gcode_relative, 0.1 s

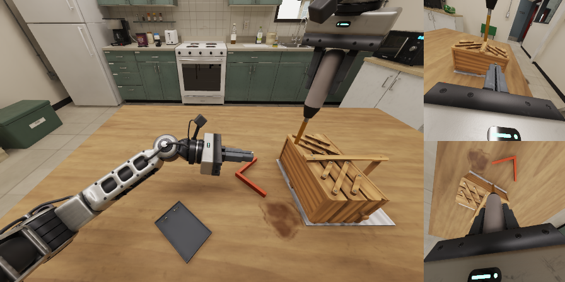R 458 -224 376, 9 -9 -99, 71 71 0, 35. L 417 -87 203, 0 -99 -11, -100 0 0, 2. Base. Camera 126 2 485, 78 2 -62, 2 -100 0

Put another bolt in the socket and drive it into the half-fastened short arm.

T1 G91 G1 X-6.9 Y20.5 Z2.1 A0.0 B0.0 C0.0 S25.8
T2 G91 G1 X0.0 Y0.0 Z0.0 A0.0 B0.0 C0.0 S0.4
